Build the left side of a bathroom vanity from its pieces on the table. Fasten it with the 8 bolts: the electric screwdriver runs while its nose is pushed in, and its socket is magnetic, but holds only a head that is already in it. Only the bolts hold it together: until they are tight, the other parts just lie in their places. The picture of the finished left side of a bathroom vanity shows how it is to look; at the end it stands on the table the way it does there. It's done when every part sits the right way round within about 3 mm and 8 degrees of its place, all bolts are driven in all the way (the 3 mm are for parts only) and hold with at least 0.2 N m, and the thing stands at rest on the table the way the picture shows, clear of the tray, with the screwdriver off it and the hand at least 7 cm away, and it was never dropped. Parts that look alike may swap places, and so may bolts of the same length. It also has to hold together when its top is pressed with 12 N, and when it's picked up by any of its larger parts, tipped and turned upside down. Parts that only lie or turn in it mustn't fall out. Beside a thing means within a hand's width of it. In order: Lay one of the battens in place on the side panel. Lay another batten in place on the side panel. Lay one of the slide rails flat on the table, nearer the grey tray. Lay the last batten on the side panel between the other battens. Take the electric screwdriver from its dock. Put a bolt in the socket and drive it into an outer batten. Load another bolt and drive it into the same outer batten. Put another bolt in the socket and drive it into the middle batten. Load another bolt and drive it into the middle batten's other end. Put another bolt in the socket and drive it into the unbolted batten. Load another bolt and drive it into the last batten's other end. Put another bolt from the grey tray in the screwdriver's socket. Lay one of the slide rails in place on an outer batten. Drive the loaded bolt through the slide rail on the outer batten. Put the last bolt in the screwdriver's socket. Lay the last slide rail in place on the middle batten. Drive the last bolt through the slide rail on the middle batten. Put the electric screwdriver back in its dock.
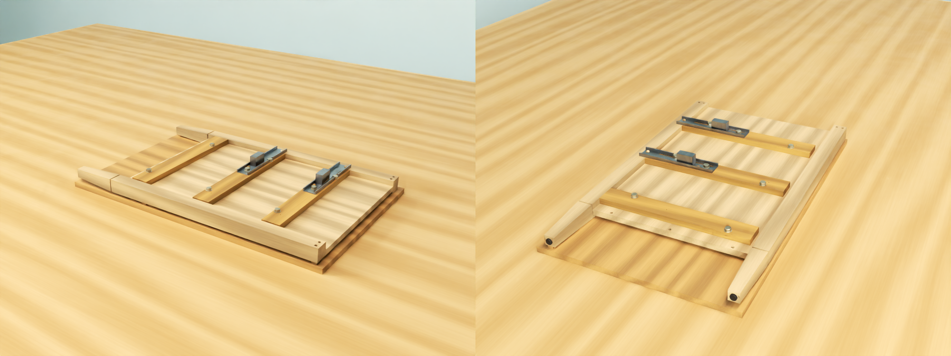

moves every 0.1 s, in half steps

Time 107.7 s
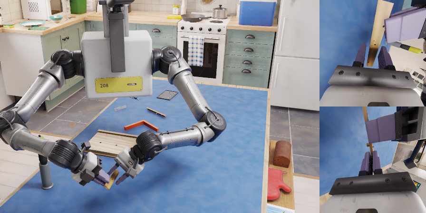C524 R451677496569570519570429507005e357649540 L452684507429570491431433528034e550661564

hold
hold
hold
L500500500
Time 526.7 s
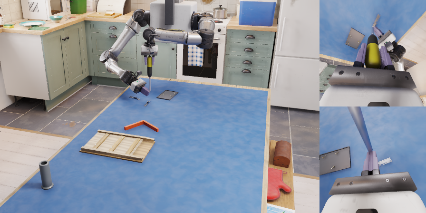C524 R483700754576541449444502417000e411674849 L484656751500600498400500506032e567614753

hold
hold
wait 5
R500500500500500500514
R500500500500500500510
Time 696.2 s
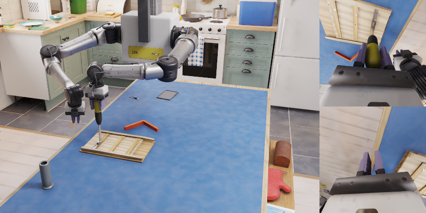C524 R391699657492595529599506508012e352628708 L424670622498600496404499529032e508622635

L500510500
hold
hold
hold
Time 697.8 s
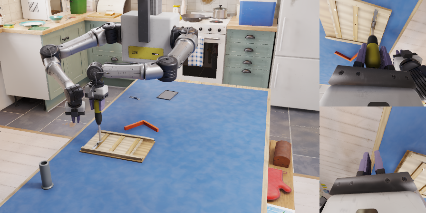C524 R391699657492595529599506508012e352628708 L424670622499600497404500529032e507622635

hold
hold
hold
hold
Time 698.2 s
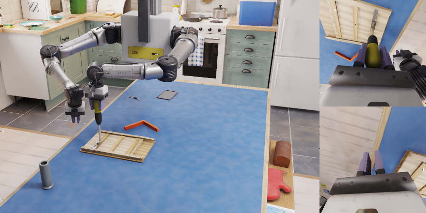C524 R391699657492595529599506508012e352628708 L424670622498600497404500529032e507622635

L501516502
hold
hold
hold
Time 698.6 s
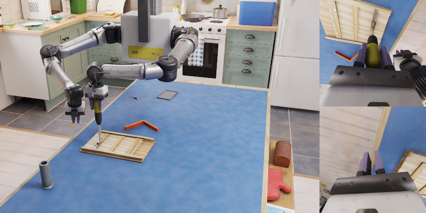C524 R391699657492595529599506508012e352628708 L424670622498600497404500529032e507622635

hold
hold
hold
hold
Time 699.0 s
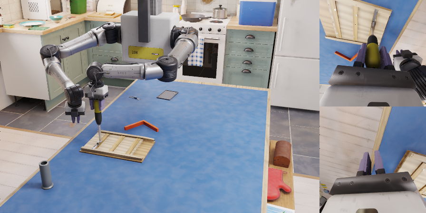C524 R391699657492595529599506508012e352628708 L424670622498600497404500529032e507622635

hold
hold
hold
hold
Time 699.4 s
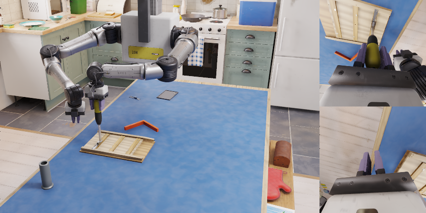C524 R391699657492595529599506508012e352628708 L424670622498600497404500529032e507622635

hold
L500504500
L497492499e499488498
L499492498
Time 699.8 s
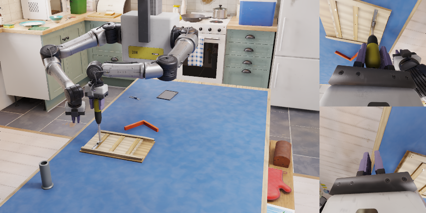C524 R391699657492595529599506508012e352628708 L424669622498600496404499529032e507621635

L499500498
hold
hold
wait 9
L500500500
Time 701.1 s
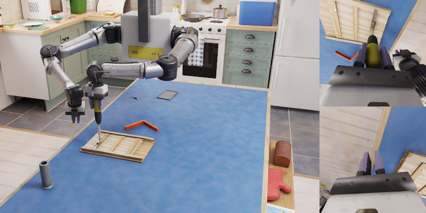C524 R391699657492595529599506508012e352628708 L424669621498600497404499529032e507621635

L503498501
L505498502
hold
L499498498
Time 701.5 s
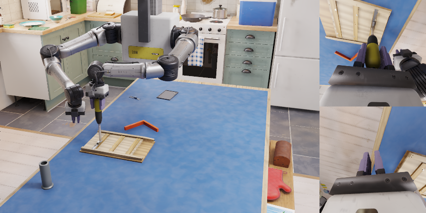C524 R391699657492595529599506508012e352628708 L424669622497600496404499529032e508621635

L494498496
L494498496
L494498496
L499498498
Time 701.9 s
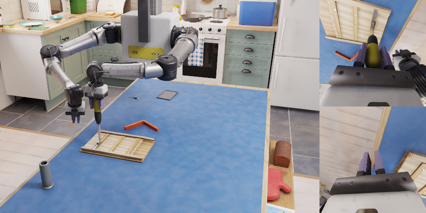C524 R391699657492595529599506508012e352628708 L424669621498600497404499529032e507621635

L504500500
L507500501
L507498501
L503498501
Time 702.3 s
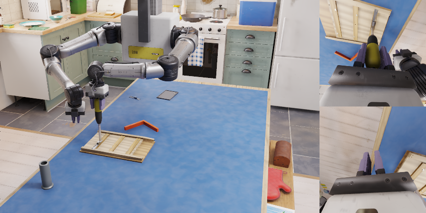C524 R391699657492595529599506508012e352628708 L424669622497600496404499529032e508621635

L497500499
L497502497499500498500
L497504497
L499508498
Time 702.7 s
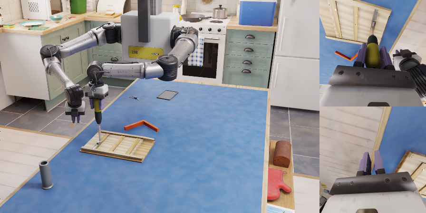C524 R391699657492595529599506508012e352628708 L424669621498600497404499529032e507621635

L502510499
L502510499
hold
L500508500
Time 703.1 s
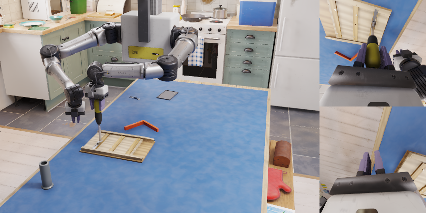C524 R391699657492595529599506508012e352628708 L424670621498600497404499529032e507622635

L498508501
L497508499
hold
L501508497
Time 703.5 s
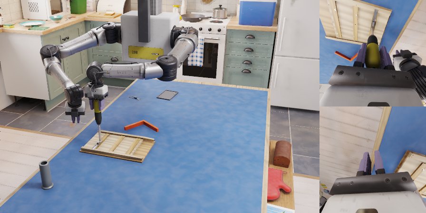C524 R391699657492595529599506508012e352628708 L424670621499600497404500529032e507622635

hold
hold
L500508500
hold
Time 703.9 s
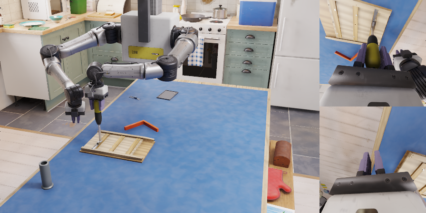C524 R391699657492595529599506508012e352628708 L424670621498600497404499529032e507622635

hold
L500510500
hold
hold
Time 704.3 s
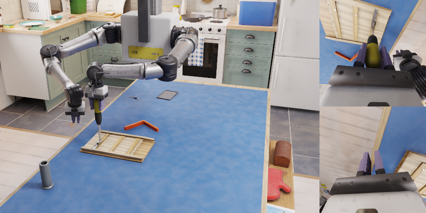C524 R391699657492595529599506508012e352628708 L424670621498600497404499529032e507622635

hold
hold
hold
hold
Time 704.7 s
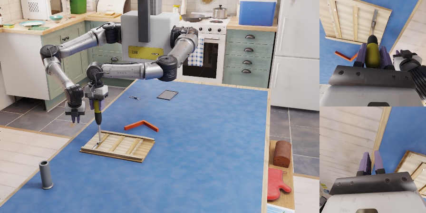C524 R391699657492595529599506508012e352628708 L424670621499600497404500529032e507622635

L500510500
hold
hold
L502512499
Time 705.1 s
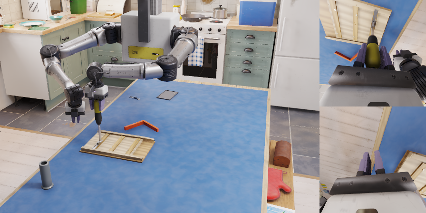C524 R391699657492595529599506508012e352628708 L424670621499600497404500529032e507622635

hold
hold
hold
hold
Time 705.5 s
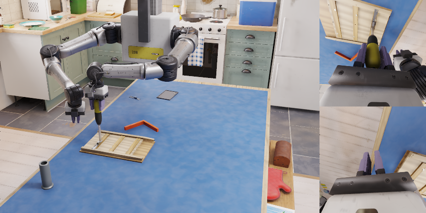C524 R391699657492595529599506508012e352628708 L424670621498600497404499529032e507622635

hold
hold
hold
L500514500
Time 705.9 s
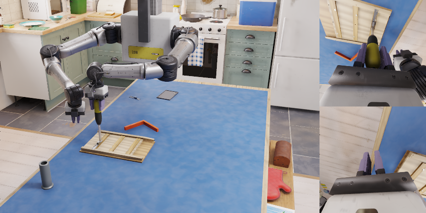C524 R391699657492595529599506508012e352628708 L424670621498600497404499529032e507622635

hold
hold
hold
hold
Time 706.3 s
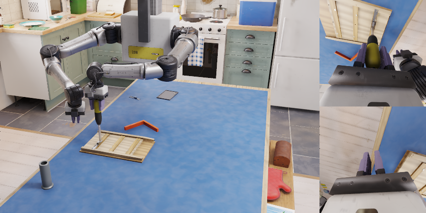C524 R391699657492595529599506508012e352628708 L424670621499600497404500529032e507622635

hold
L500516500
hold
hold
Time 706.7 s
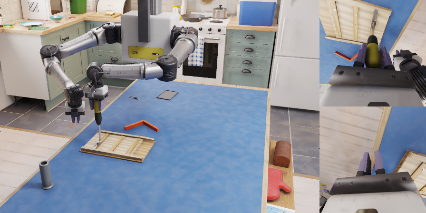C524 R391699657492595529599506508012e352628708 L424670621499600497404500529032e507622635

hold
hold
hold
hold
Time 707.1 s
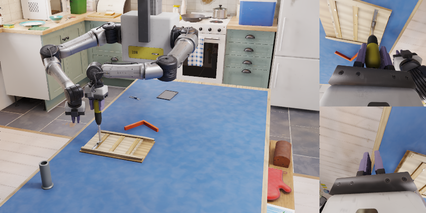C524 R391699657492595529599506508012e352628708 L424670621499600497404500529032e507622635

hold
hold
hold
hold
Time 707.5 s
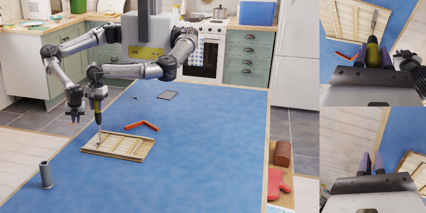C524 R390699657492595529599506508012e352628708 L424670621499600497404500529032e507622635

hold
hold
hold
L503512501
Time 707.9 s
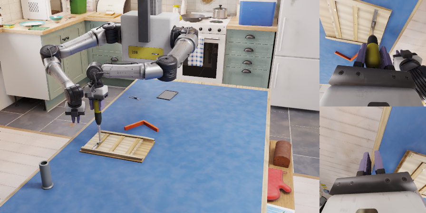C524 R391699657492595529599506508012e352628708 L424670621499600497404500529032e507622635

L501502502
L500490500
L500482500
L500478500
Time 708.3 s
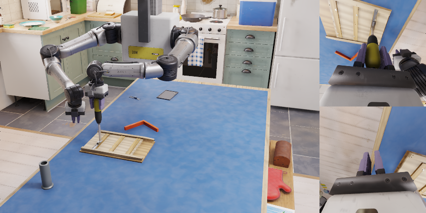C524 R391699657492595529599506508012e352628708 L424669622498600496404499529032e507621635

L499478498
L499484498
L498484501
L499478503
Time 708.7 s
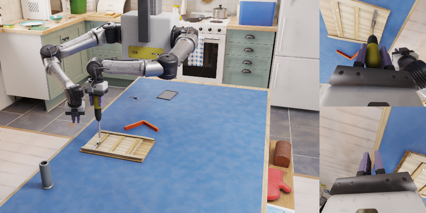C524 R391699657492595529599506508012e352628708 L424665621498600496404499529032e507619635

L501474502
L501480502
L500498500
L500508500
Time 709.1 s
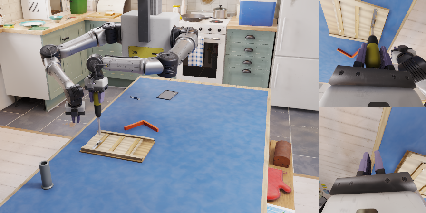C524 R391699657492595529599506508012e352628708 L424661622498600496404499529032e507618635

hold
L500500500
hold
hold
hold
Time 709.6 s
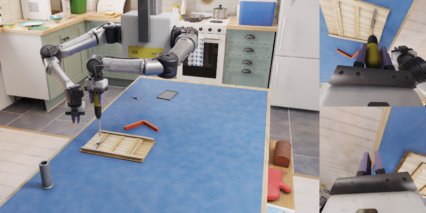C524 R391699657492595529599506508012e352628708 L424662622498600496404499529032e508618635

hold
hold
hold
hold
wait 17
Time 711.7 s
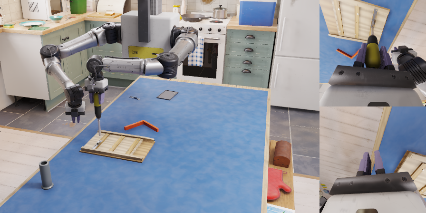C524 R391699657492595529599506508012e352628708 L424663622498600496404499529032e508618635

hold
hold
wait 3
L499506498
L499514498
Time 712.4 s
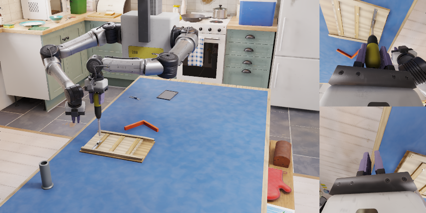C524 R391699657492595529599506508012e352628708 L424663622498600496404499529032e507618635

L500516500
L500514500
L500512500e500500500
L500508500
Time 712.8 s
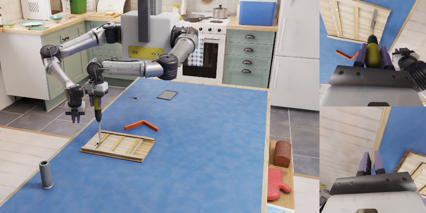C524 R391699657492595529599506508012e352628708 L424667622498600496404499529032e507620635

L500504500
L500504500
L500504500
L500504500
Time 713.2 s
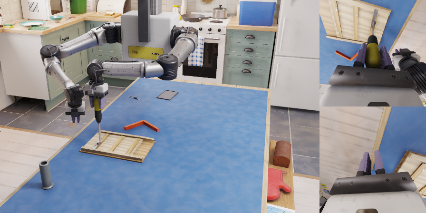C524 R391699657492595529599506508012e352628708 L424668622498600496404499529032e508620635

L500502500
hold
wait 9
L499500498
L499504498
